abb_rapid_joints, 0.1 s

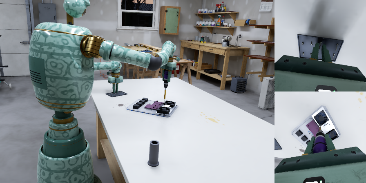R joints 76 49 -57 79 119 -128 -107, 556 -374 200, 0 1 -100, -7 -100 -1, 32. L joints 56 12 -57 73 83 -116 -20, 527 88 22, -1 0 -100, 96 -27 0, 12. Torso joints 306. Base. Camera -716 -1223 557, 72 63 -28, 66 -75 4
T_ROB_R: MoveAbsJ [76.2,49.2,-56.7,78.7,118.8,-128.2,-106.8], vmax, fine, tool0;
T_ROB_R: g_MoveTo 32.0;
T_ROB_L: MoveAbsJ [56.2,12.0,-56.9,72.7,83.4,-116.4,-20.2], vmax, fine, tool0;
T_ROB_L: g_MoveTo 11.8;
Set_torso [306.4];
Set_base [0.0,0.0,0.0];

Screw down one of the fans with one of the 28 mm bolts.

T_ROB_R: MoveAbsJ [76.1,49.1,-56.6,78.6,118.7,-128.1,-106.8], vmax, fine, tool0;
T_ROB_R: g_MoveTo 0.1;
T_ROB_L: MoveAbsJ [55.7,12.0,-57.0,72.4,82.4,-115.3,-21.0], vmax, fine, tool0;
Set_base [0.1,0.2,0.0];
